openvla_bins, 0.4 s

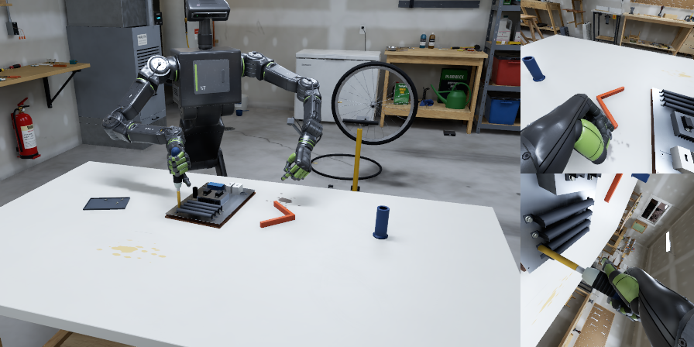R -308 8 1511, -46 55 -70, 89 21 -41, 0, tips 65 97 78, 21 30 71, 5 29 61, -11 28 56, -27 37 70. L 88 16 1676, -64 75 20, -25 -44 86, 0, tips 21 -44 80, 17 -47 124, 6 -44 74, -10 -40 66, -22 -38 60. Base. Camera 1476, 0 -93 -36

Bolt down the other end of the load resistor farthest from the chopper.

128 122 127 128 128 128 1 128 128 128 128 128 128 128 128 128 128 128 128 128 128 128 128 128 128 128 128 128 0 128 128 128 128 128 128 128 128 128 128 128 128 128 128 128 128 128 128
